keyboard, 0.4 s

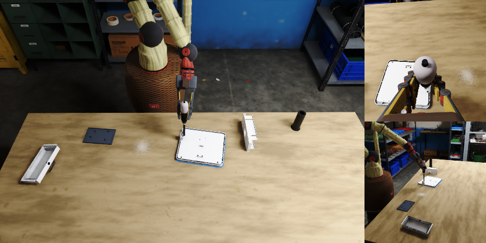R 10 948 878, -6 77 -63, -100 -2 7, 29. Base. Camera 1893, 0 75 66, 100 0 0

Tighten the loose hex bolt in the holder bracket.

> a2 f2 s1 x29
